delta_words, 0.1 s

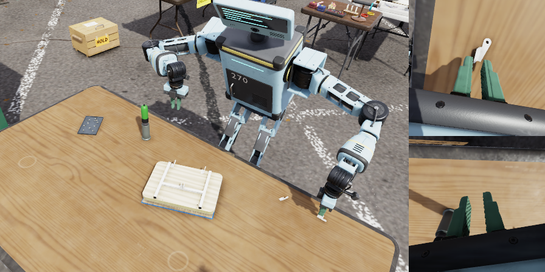R -78 931 1298, 0 100 0, 94 0 -35, 19. L 566 1054 786, 0 100 1, -48 1 -88, 14. Base. Camera 1094, 5 65 76, 100 -7 0

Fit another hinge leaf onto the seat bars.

R right 0 L right 2 down 14
